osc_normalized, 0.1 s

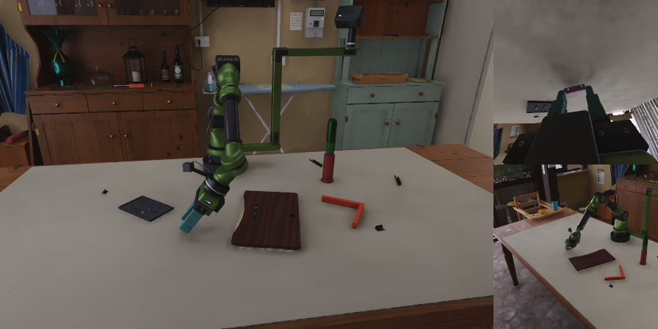R 454 -140 33, -6 -61 -79, 99 -10 0, 39. Camera 1257 -93 507, -92 14 -36, 15 99 0

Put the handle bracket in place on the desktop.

[-0.004, 0.001, 0.002, -0.056, -0.004, 0.088, 0.24]
